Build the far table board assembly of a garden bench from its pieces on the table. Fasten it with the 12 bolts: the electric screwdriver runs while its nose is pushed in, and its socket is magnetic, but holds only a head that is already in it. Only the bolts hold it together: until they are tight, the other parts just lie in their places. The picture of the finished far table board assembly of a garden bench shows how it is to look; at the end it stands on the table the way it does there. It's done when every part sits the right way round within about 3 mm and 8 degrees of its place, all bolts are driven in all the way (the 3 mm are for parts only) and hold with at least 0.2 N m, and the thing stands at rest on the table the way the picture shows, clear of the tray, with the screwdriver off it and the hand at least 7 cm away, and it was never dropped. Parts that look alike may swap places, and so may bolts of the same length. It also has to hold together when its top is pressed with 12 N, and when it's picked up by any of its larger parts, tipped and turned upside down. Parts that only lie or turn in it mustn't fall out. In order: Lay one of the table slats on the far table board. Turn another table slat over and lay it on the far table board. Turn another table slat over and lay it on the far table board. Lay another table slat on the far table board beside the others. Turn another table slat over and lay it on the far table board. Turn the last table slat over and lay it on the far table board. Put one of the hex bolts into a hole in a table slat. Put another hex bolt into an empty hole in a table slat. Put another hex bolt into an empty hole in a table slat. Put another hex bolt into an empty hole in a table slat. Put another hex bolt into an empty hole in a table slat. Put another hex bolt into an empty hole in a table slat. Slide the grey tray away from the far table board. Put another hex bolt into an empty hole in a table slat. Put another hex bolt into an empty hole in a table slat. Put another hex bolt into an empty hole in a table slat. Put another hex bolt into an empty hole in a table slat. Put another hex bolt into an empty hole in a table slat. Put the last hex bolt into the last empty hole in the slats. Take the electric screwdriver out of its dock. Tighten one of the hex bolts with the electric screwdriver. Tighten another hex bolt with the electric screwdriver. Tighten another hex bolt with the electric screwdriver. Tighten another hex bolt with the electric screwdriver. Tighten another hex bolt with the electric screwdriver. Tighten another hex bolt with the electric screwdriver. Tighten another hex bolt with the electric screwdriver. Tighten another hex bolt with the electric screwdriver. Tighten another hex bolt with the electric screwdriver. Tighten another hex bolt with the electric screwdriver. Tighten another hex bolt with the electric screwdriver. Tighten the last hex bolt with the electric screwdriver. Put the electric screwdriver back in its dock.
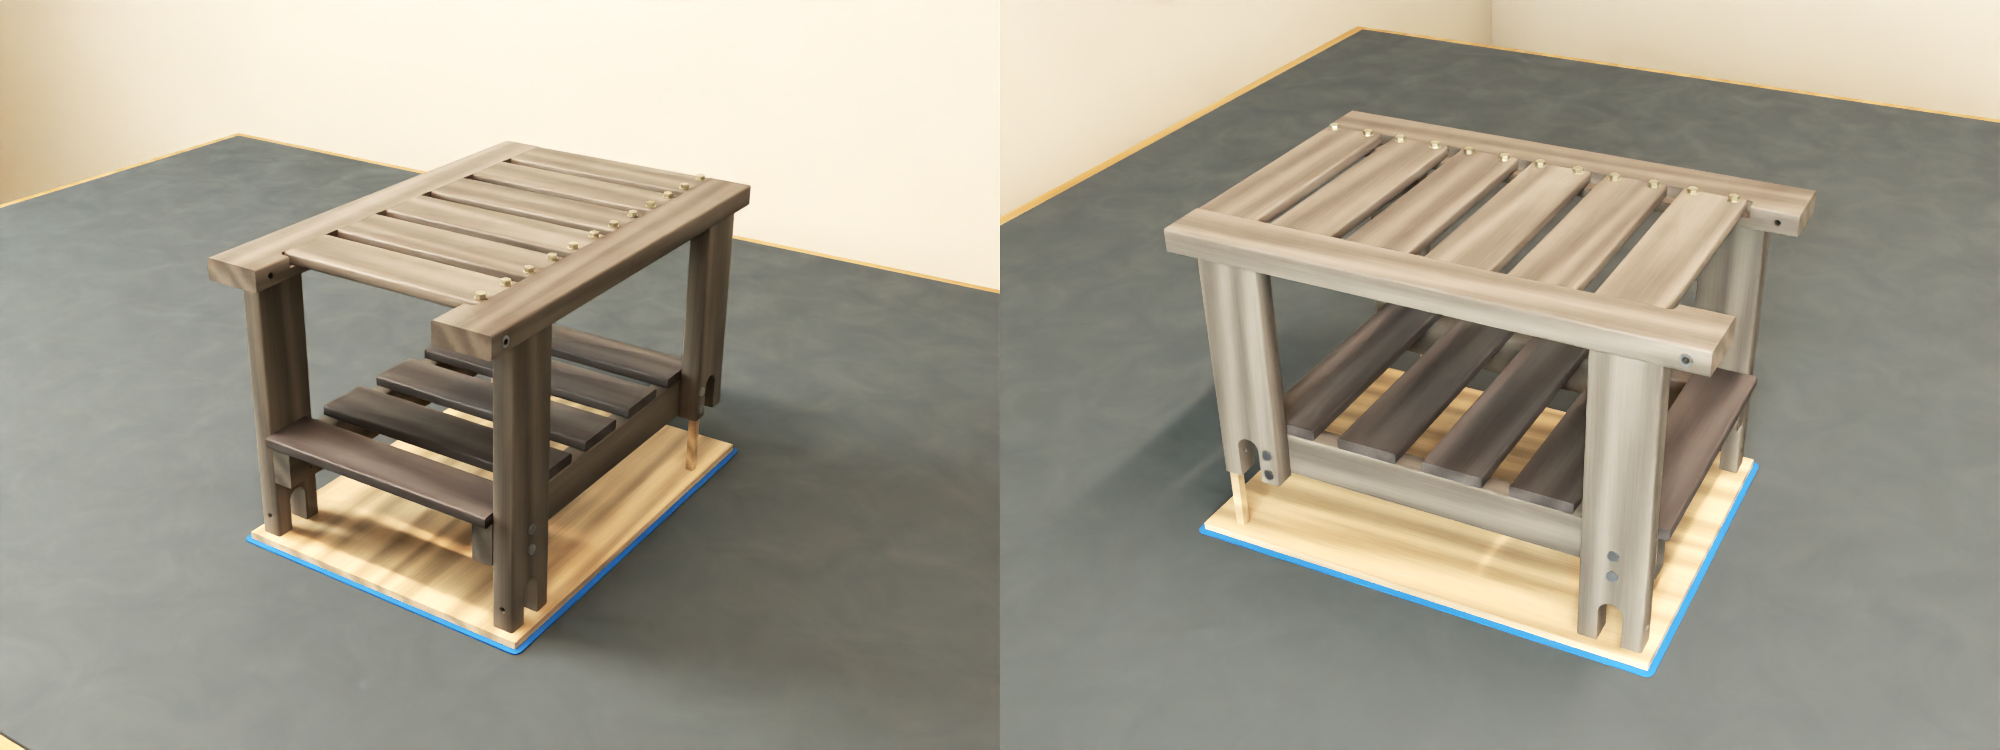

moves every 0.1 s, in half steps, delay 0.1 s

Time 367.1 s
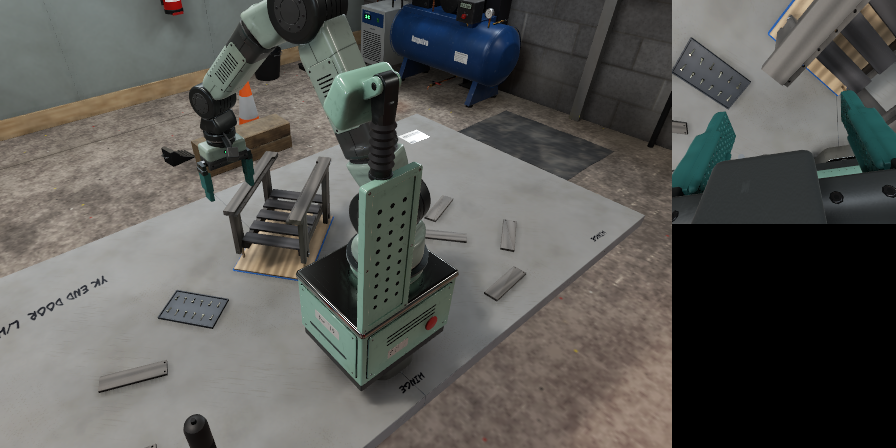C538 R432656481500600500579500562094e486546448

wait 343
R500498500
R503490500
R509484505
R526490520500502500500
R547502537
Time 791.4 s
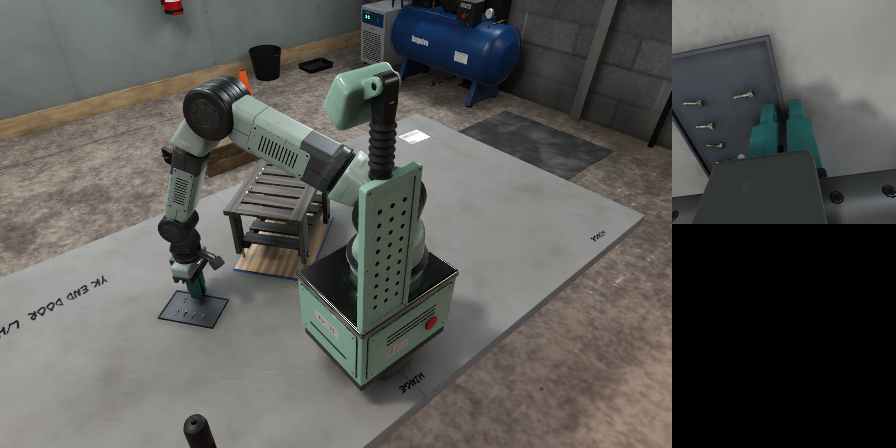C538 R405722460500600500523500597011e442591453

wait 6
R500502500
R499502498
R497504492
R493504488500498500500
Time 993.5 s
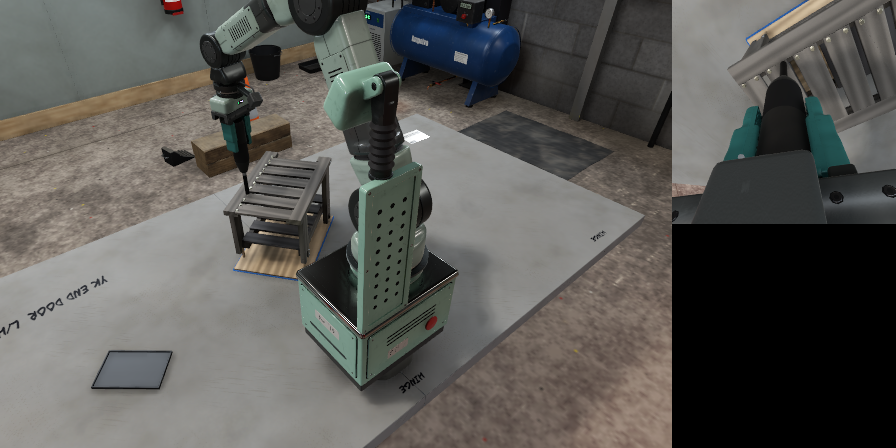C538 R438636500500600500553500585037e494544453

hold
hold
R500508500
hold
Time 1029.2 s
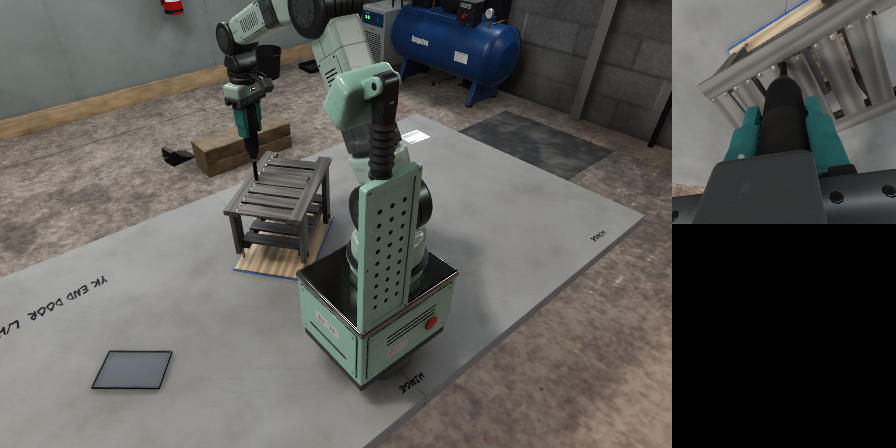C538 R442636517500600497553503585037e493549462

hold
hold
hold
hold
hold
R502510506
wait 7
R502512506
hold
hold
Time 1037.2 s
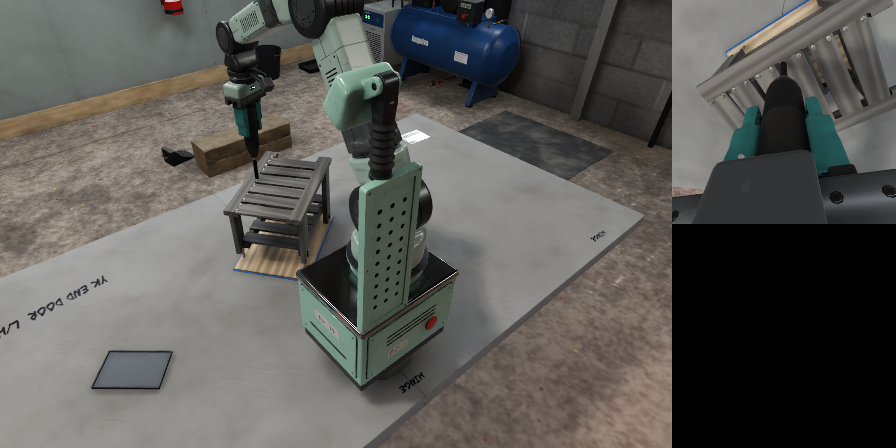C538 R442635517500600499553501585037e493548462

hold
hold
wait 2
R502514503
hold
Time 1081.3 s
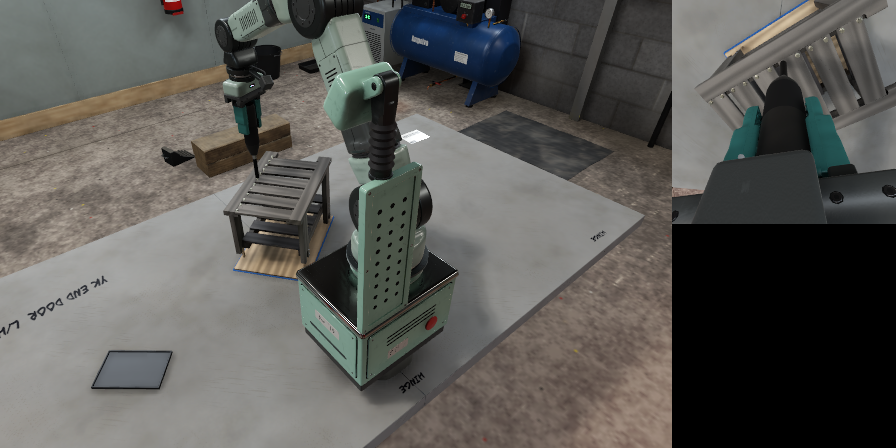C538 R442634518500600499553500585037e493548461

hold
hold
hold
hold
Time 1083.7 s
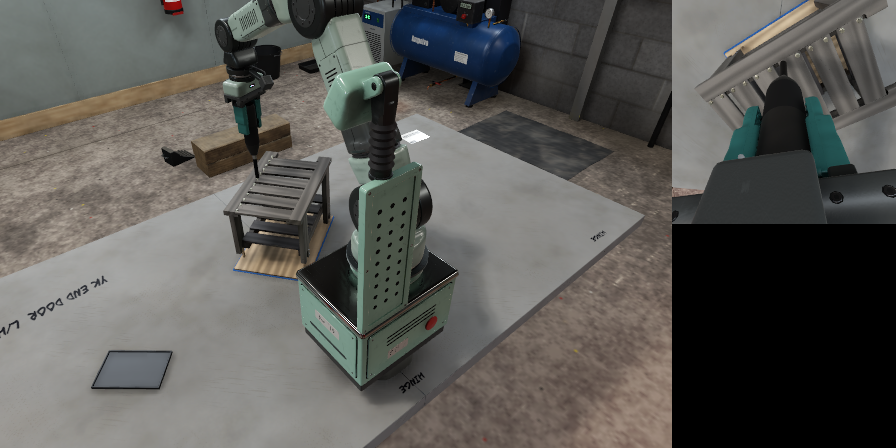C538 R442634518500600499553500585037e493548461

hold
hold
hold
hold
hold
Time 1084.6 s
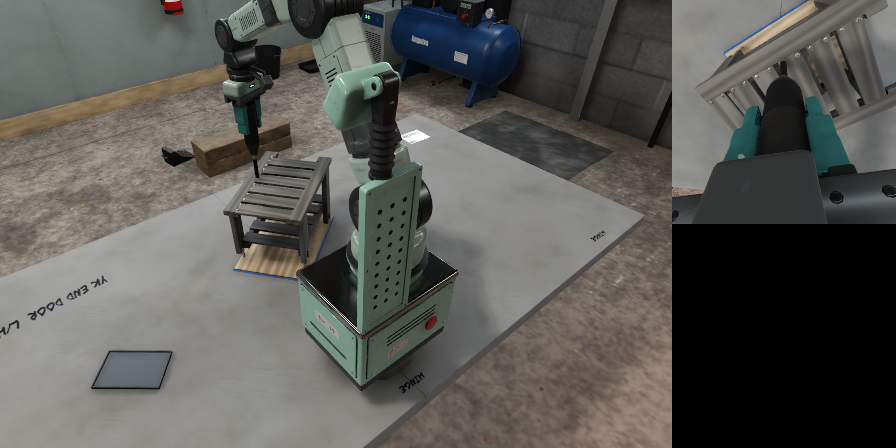C538 R442634518500600499553500585037e493548461

hold
hold
hold
hold
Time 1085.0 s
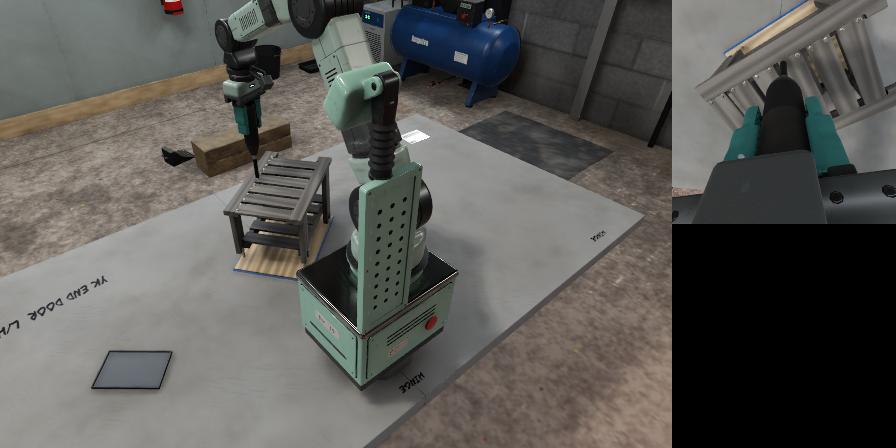C538 R442634518500600499553500585037e493548461

hold
hold
hold
hold
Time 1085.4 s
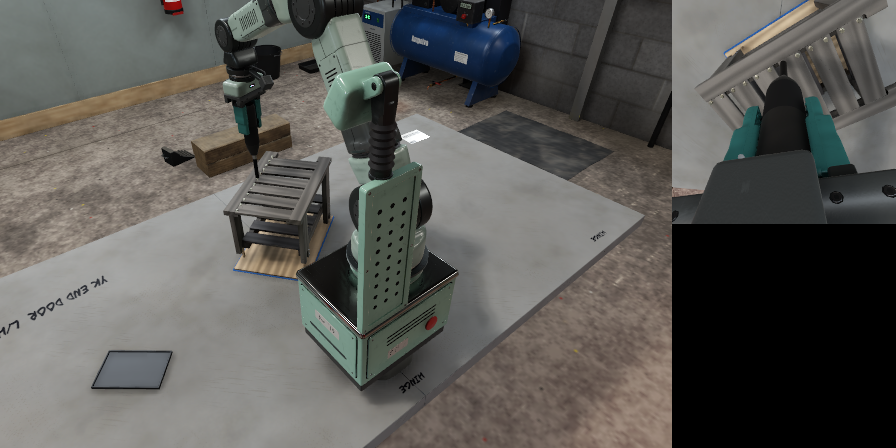C538 R442634518500600499553500585037e493548461

hold
hold
hold
hold
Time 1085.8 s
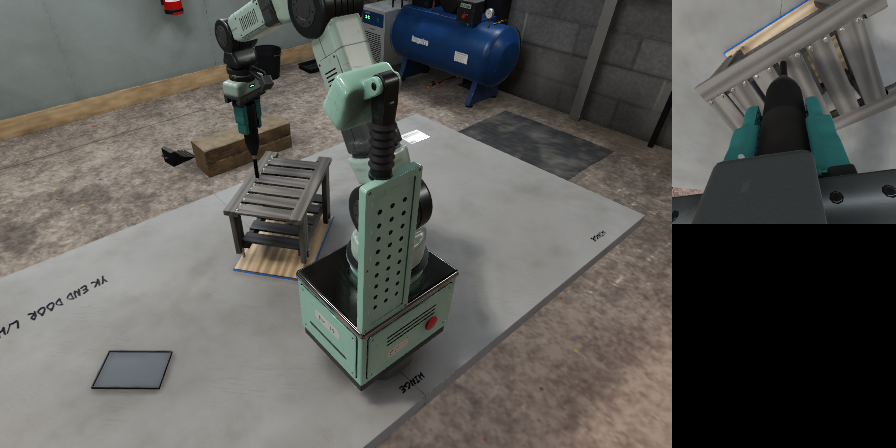C538 R442634518500600499553500585037e493548461

hold
hold
hold
hold
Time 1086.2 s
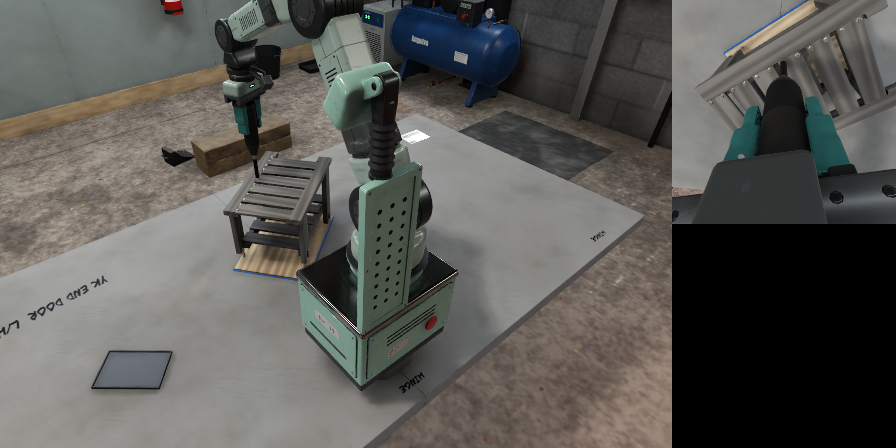C538 R442634518500600499553500585037e493548461

hold
hold
hold
hold
hold
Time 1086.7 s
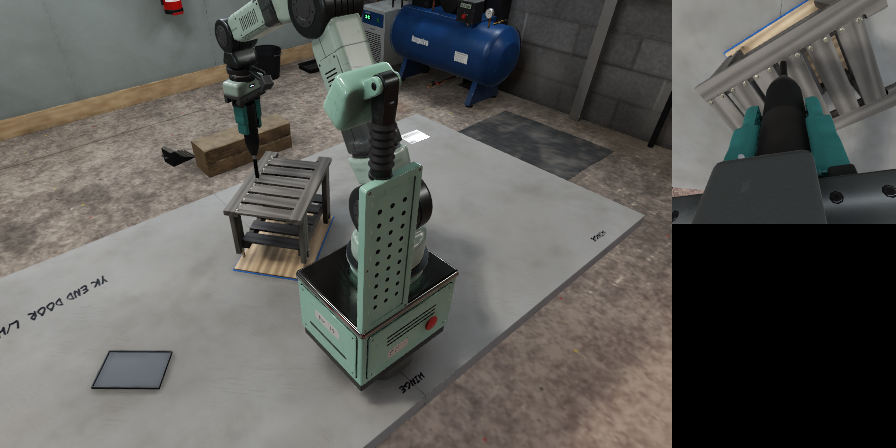C538 R442634518500600499553500585037e493548461

hold
hold
hold
hold
hold
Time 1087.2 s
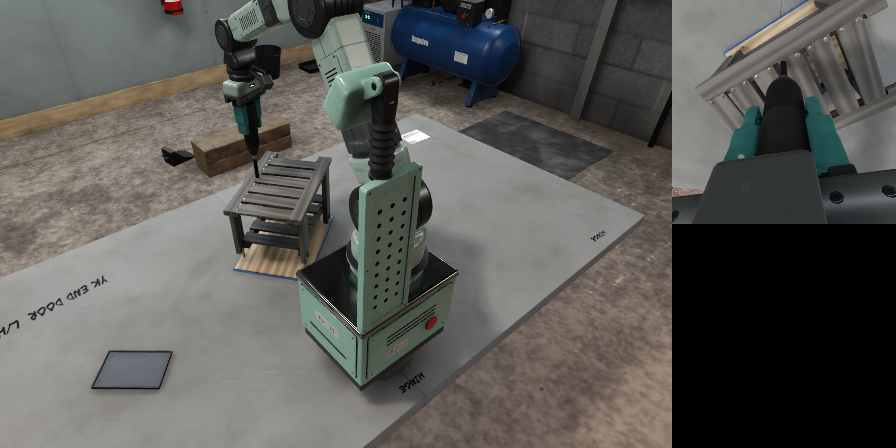C538 R442634518500600499553500585037e493548461

hold
hold
hold
hold
hold
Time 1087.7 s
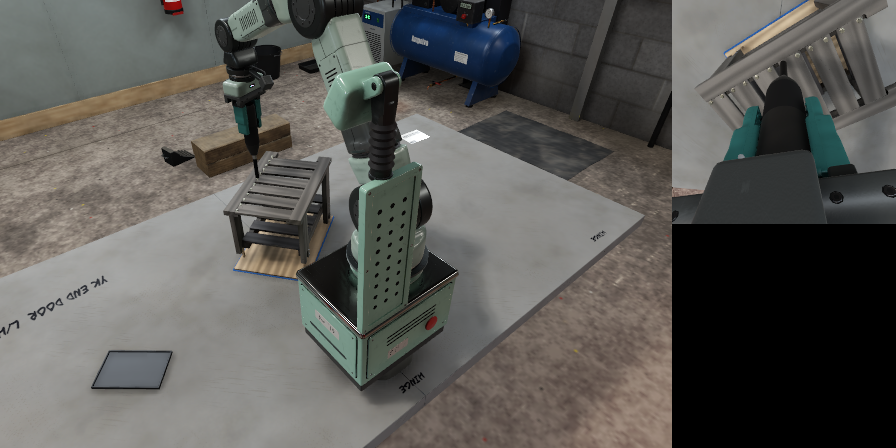C538 R442634518500600499553500585037e493548461

hold
hold
hold
hold
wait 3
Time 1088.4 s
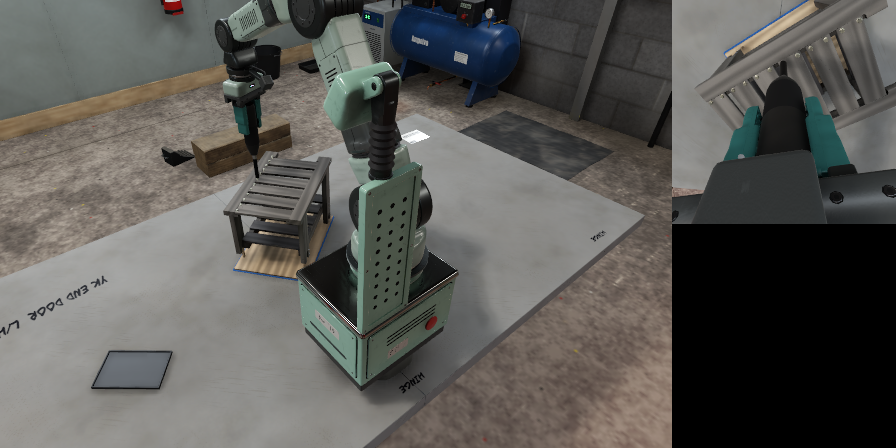C538 R442634518500600499553500585037e493548461

hold
hold
hold
hold
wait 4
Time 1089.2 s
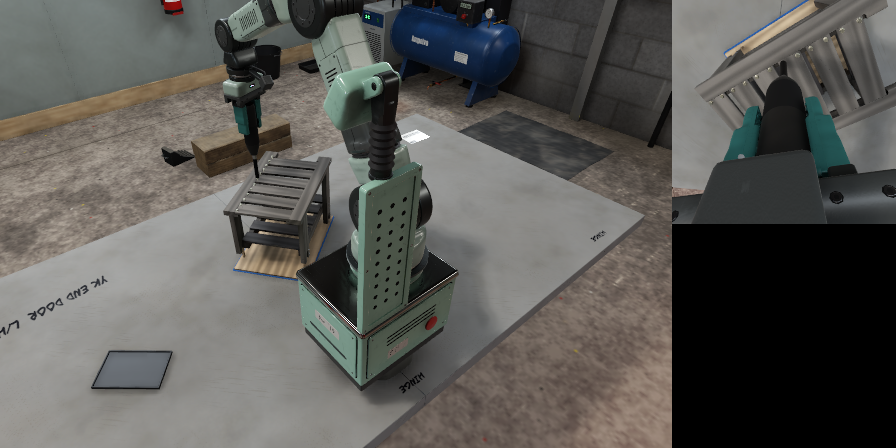C538 R442634518500600499553500585037e493548461

hold
hold
hold
hold
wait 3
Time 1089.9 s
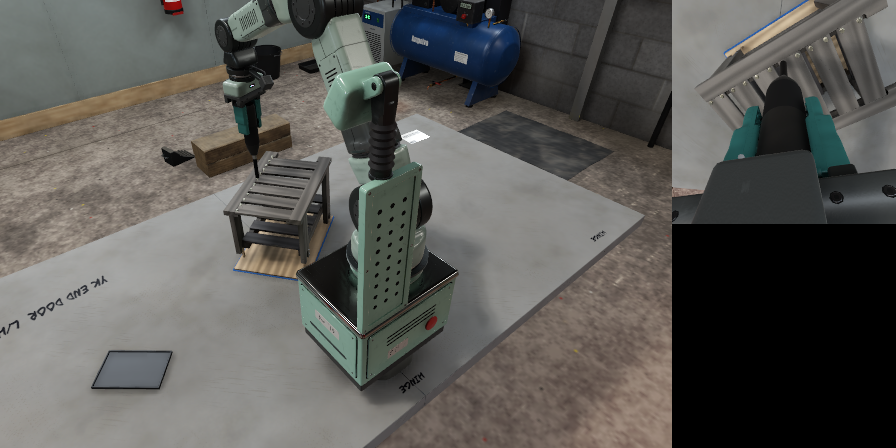C538 R442634518500600499553500585037e493548461

hold
hold
hold
hold
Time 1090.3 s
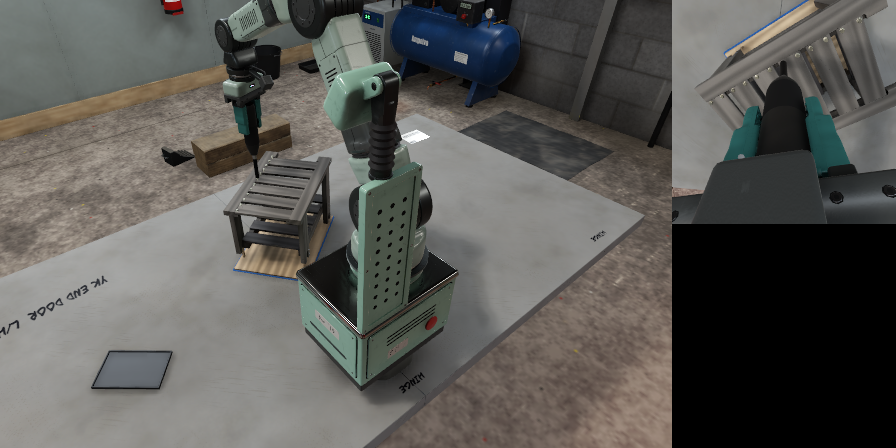C538 R442634518500600499553500585037e493548461

hold
hold
hold
hold
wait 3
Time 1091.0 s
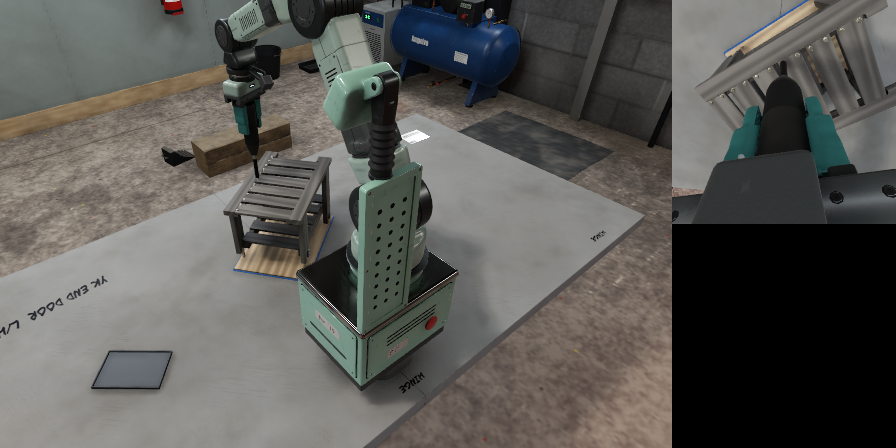C538 R442634518500600499553500585037e493548461

hold
R498498501
R500498500
hold
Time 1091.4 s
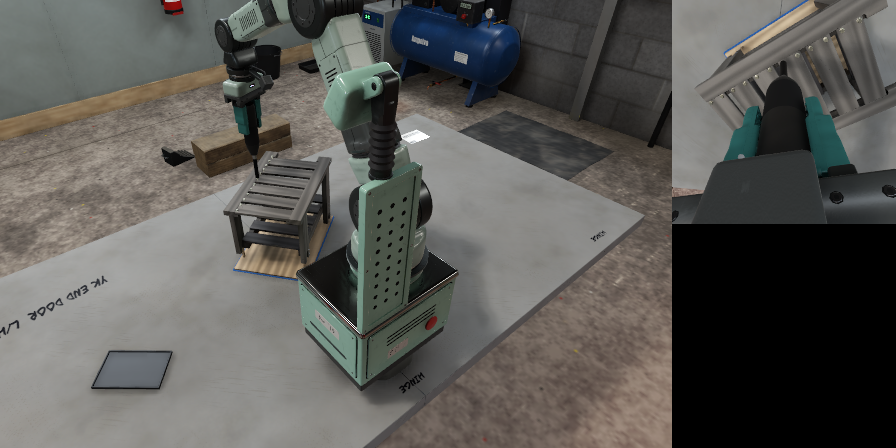C538 R442634518500600499553500585037e493548461

hold
R499498498
hold
R500500500
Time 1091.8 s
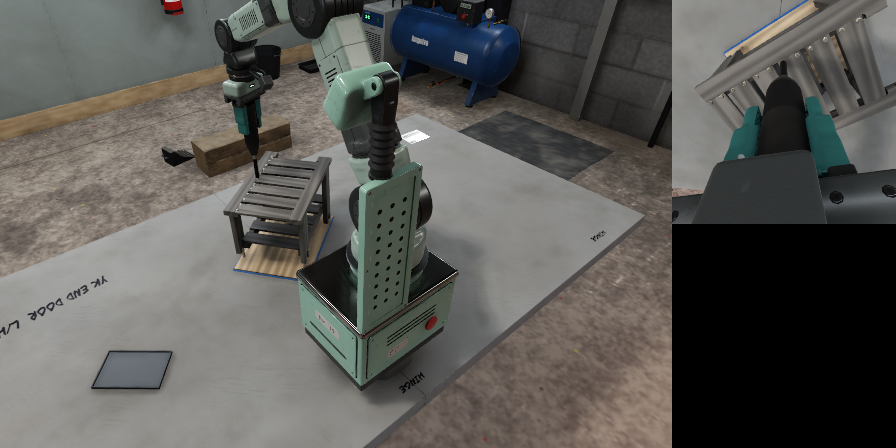C538 R442634518500600500553500585037e493548461

R500502500
R500504500
R500506500
R502506499
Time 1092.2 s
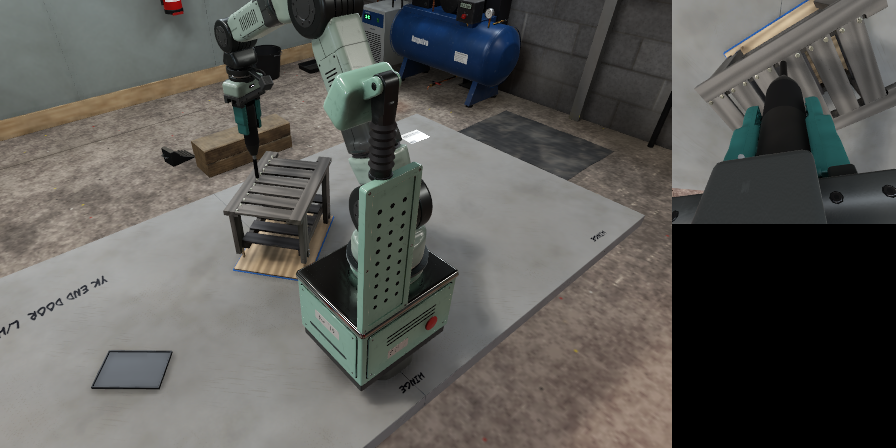C538 R442634518500600500553500585037e493548461

R502506499
R500506500
hold
hold
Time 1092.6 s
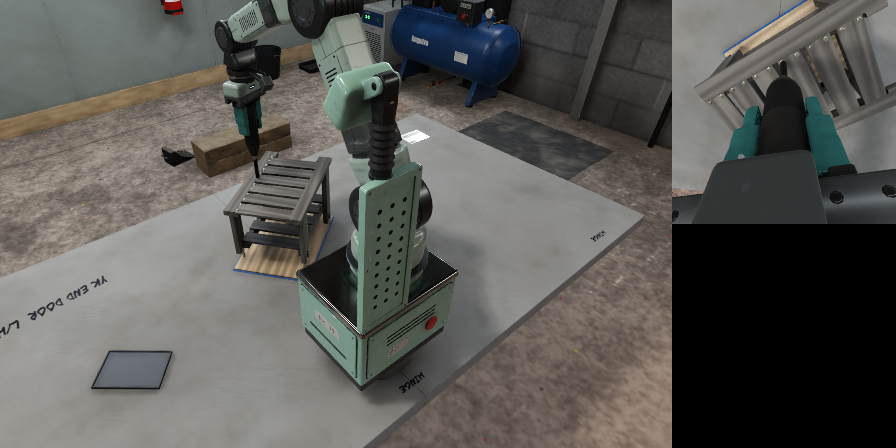C538 R442634518501600500553500585037e493548461

hold
hold
hold
hold
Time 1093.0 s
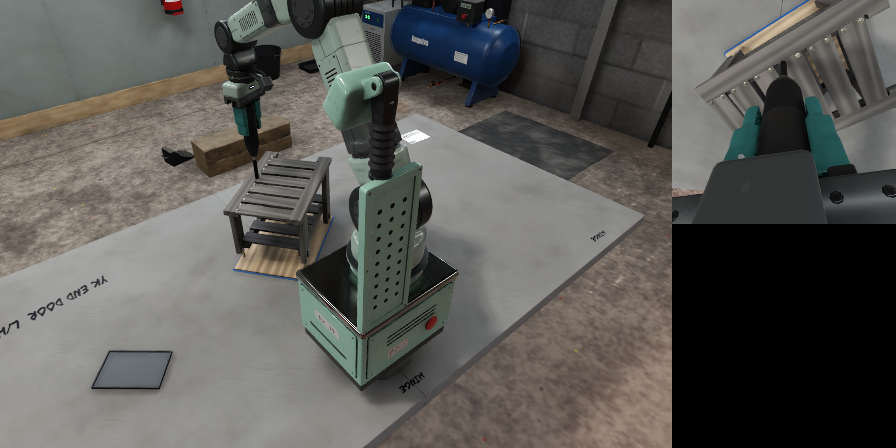C538 R442635518500600500553500585037e493548461

hold
hold
hold
hold
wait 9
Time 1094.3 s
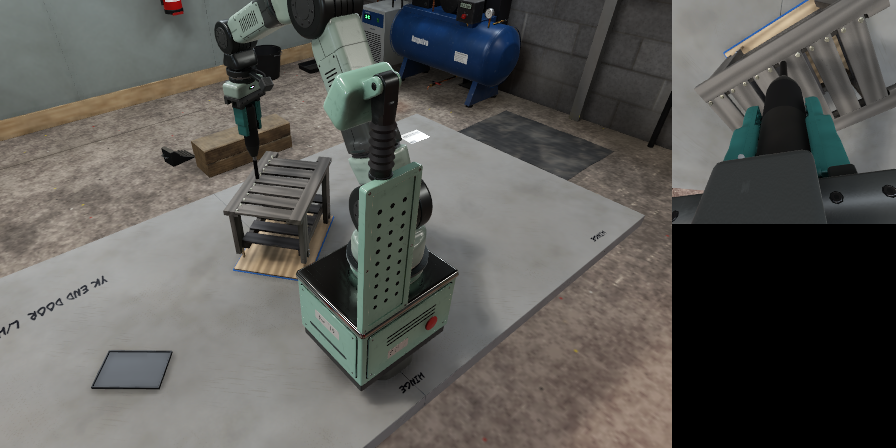C538 R442635518500600499553500585037e493548461

hold
hold
hold
hold
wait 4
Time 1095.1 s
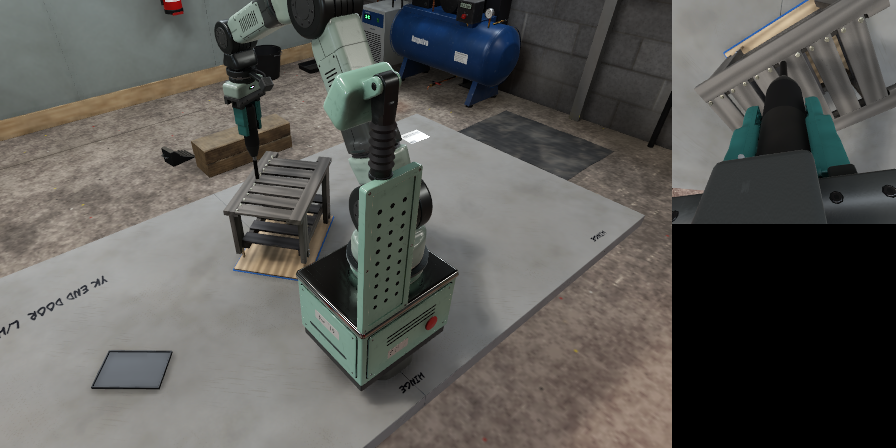C538 R442635518500600499553500585037e493548461

hold
hold
hold
hold
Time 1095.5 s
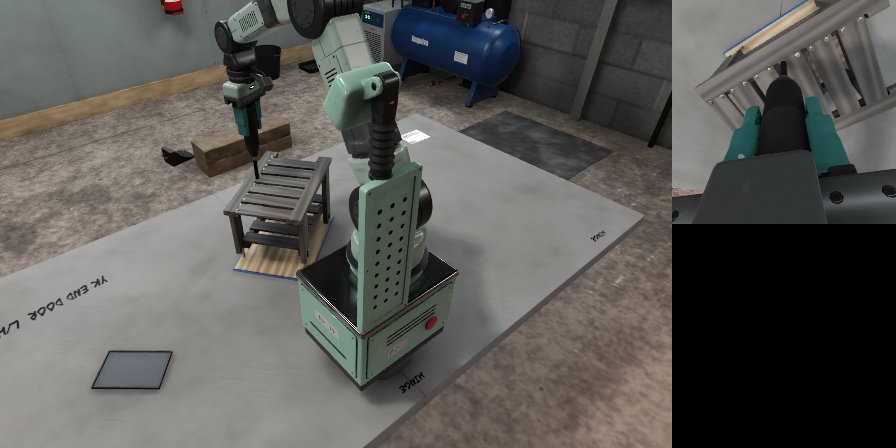C538 R442635518500600499553500585037e493548461

hold
hold
hold
hold
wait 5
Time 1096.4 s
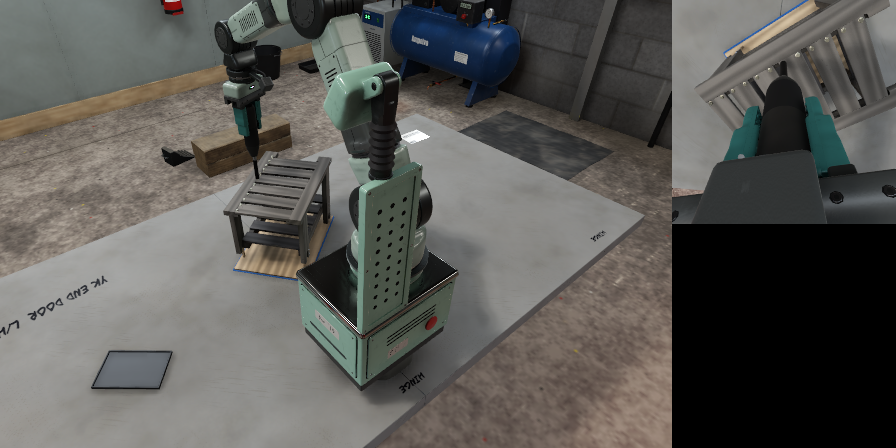C538 R442635518500600499553500585037e493548461

hold
hold
hold
hold
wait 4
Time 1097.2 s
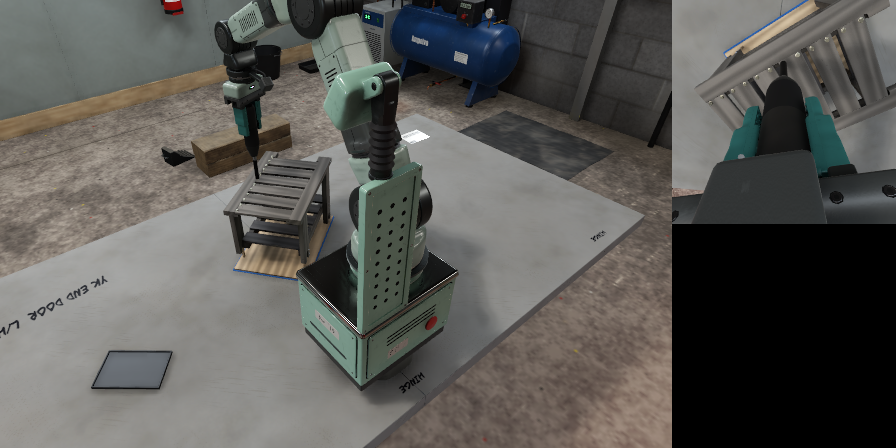C538 R442635518500600499553500585037e493548461

hold
hold
hold
hold
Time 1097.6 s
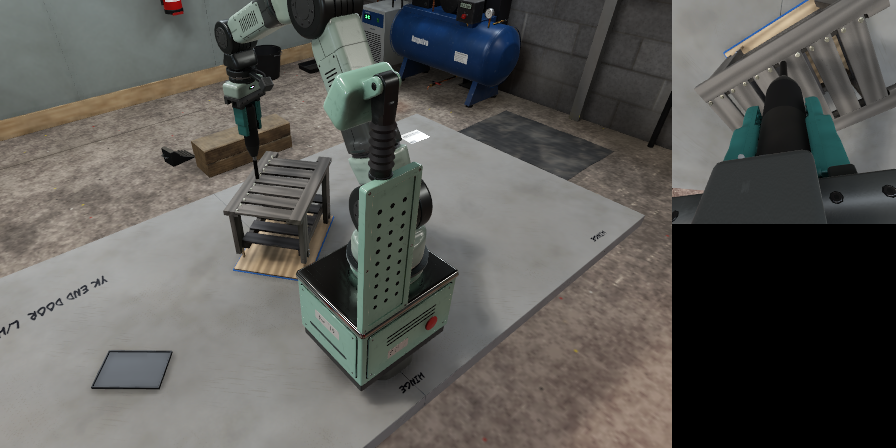C538 R442635518500600499553500585037e493548461

hold
R500504500
hold
R500506500
